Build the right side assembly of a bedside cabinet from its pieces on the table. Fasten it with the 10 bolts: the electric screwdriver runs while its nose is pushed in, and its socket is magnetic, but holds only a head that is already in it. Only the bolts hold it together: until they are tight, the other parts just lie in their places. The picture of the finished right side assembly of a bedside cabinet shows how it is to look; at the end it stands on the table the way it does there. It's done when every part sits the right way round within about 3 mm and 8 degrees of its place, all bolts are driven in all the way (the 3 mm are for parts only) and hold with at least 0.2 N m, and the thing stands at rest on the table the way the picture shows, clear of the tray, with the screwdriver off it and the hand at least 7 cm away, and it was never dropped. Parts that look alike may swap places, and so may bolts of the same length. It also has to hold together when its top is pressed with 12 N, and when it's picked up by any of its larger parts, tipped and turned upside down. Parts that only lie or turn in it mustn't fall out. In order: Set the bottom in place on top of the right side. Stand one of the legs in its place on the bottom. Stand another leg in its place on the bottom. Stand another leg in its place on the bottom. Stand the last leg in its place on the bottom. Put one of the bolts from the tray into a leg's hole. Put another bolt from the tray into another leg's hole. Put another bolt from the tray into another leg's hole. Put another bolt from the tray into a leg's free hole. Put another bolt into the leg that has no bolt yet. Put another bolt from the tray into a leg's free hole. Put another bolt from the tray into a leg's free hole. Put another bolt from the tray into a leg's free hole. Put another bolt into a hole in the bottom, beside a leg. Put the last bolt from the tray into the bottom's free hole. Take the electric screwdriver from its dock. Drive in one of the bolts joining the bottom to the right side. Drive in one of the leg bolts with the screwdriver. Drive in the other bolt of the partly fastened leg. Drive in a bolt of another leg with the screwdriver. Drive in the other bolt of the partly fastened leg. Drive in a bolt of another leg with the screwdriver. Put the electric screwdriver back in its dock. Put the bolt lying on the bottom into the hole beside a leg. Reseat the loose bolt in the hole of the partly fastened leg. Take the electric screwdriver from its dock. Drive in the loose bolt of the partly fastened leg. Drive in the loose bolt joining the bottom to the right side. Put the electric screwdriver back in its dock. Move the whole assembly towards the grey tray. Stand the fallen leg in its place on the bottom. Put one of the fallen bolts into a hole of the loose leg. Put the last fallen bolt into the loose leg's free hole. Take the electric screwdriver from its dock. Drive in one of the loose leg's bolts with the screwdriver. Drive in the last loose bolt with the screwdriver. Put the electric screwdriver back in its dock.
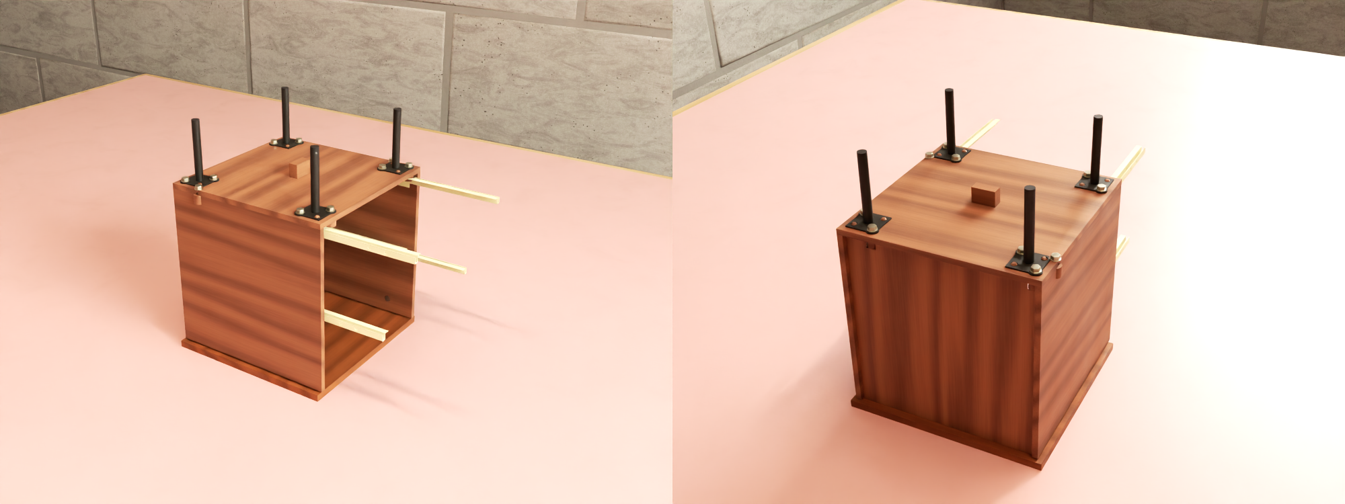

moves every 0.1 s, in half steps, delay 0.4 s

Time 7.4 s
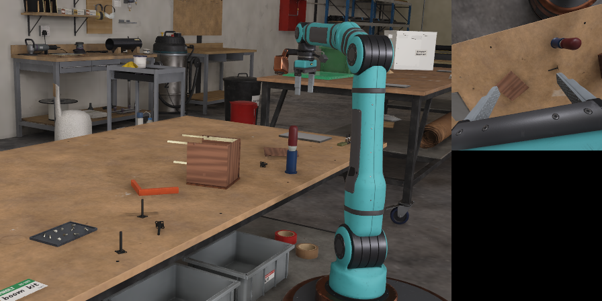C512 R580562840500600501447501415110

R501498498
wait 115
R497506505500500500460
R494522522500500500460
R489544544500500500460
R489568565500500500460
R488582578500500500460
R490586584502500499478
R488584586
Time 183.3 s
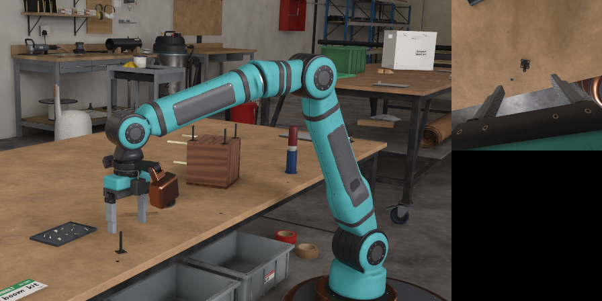C512 R446616589499600500557501582089

R502508501
hold
R502496501498500501482
hold
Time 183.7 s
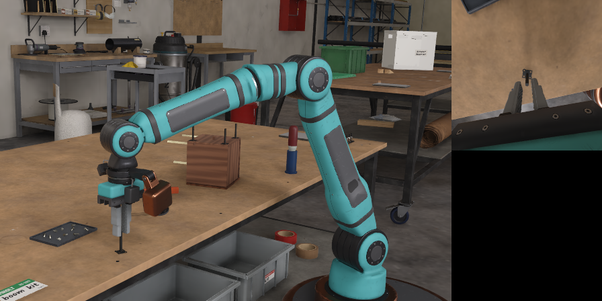C512 R442623592499600499557501582018

hold
hold
hold
hold
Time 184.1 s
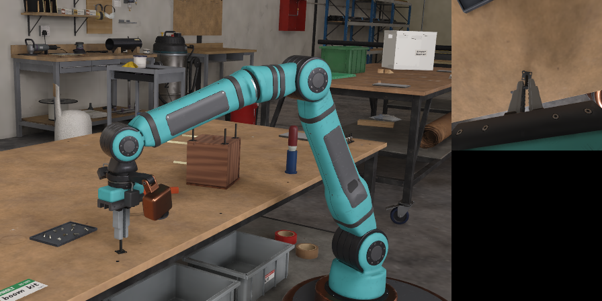C512 R442624592499600500557501582006

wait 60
R502492499
R502468501
R504438505502506499500
R506404515502522499500
R510388522502540499500
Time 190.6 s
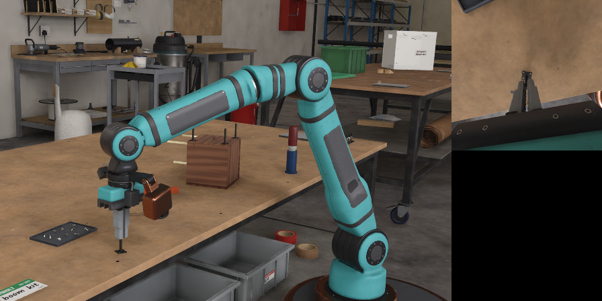C512 R442624592499600499557501582006

R510386530500558500500
R510392537500568500500
R509396541500574500500
R508400544502574499500
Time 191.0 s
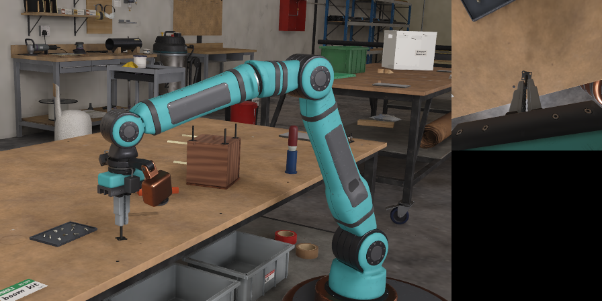C512 R442614593499600500562501578006

R510402543502576499500
R510406543501576502500
R512414544501576502500
R514420550501574502500
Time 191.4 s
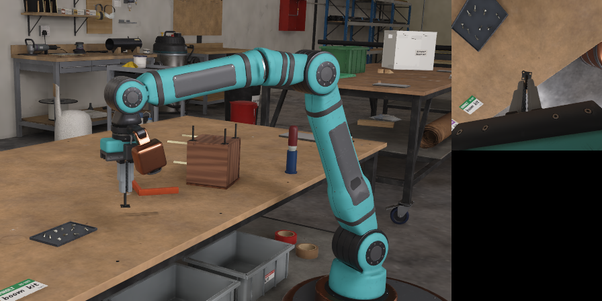C512 R444595599499600500588501547006

R516428558500574500500
R517436562500576500500
R518446568500576500500
R519454576500576500500
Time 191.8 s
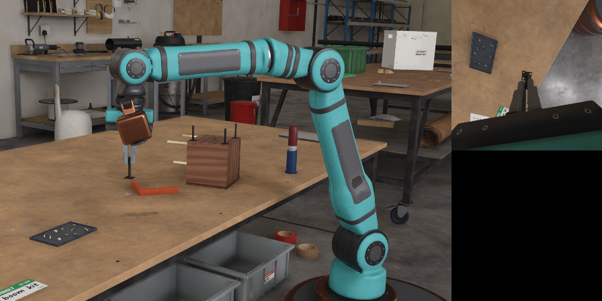C512 R445580607499600500600501503006

R519464584500574500500
R520472590500574500500
R522480596502574499500
R523488599502576499500
